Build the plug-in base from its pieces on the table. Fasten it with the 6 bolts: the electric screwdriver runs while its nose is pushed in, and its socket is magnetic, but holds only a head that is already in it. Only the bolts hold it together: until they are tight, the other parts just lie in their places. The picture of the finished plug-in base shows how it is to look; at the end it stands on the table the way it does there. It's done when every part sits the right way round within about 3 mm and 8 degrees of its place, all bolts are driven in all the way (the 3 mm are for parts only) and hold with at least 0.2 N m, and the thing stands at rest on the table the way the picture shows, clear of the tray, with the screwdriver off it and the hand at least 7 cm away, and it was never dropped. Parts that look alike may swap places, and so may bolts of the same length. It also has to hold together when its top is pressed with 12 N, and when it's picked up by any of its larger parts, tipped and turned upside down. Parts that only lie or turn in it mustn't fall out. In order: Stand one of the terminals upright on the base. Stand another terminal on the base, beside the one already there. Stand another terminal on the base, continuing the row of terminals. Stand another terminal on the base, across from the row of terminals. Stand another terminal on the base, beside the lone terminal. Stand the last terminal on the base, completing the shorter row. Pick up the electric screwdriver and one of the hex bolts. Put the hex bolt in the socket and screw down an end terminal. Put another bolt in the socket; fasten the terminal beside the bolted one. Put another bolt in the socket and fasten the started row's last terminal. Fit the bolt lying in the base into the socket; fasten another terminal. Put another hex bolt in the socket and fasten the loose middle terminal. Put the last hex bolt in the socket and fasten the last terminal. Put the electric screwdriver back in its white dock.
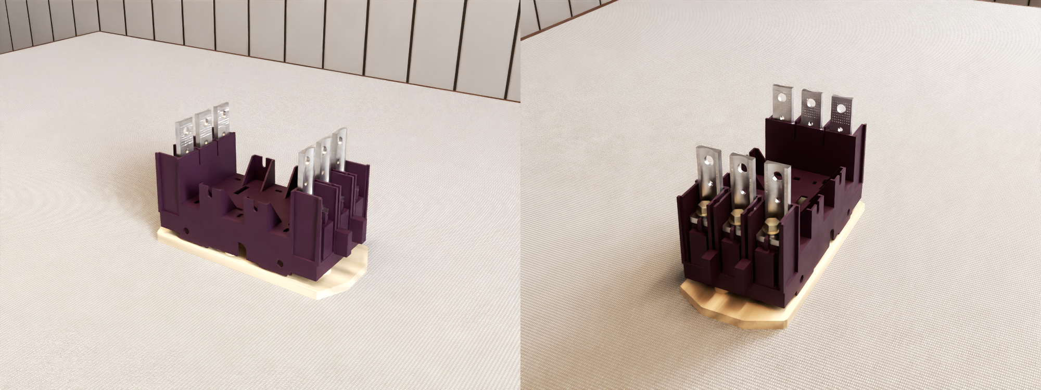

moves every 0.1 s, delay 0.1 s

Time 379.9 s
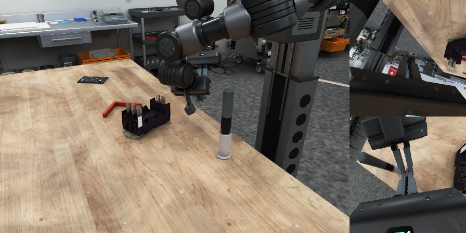C526 R520585478491579439409518537004e481497551 L521589477540559570409518537022e549516418

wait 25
L499499500
L497497497
L496494494
L494491490
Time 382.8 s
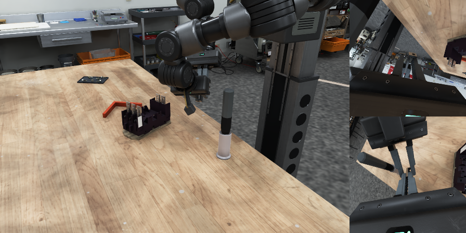C526 R520585478491579439409518537004e481497551 L520588476540559570409518537022e548514419

R500500501 L493489487
R499500502500501499500 L490485484e493479506
R496500503501503497500 L489483481
R492500506502507494500 L491484477498500501500
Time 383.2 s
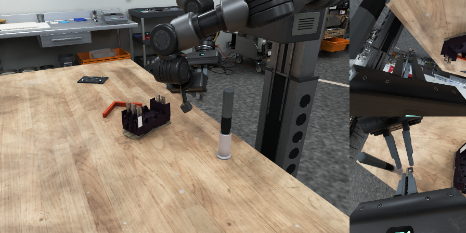C526 R520585479491579440409519538004e481497552 L516583470540559570409518537022e546506421

R489500509504510492500 L495488475497500501500
R486501513505515489500 L502491470495500502500
R482502516506519487500 L509494466493500504500
R479502519508522485500 L516499462491500506500
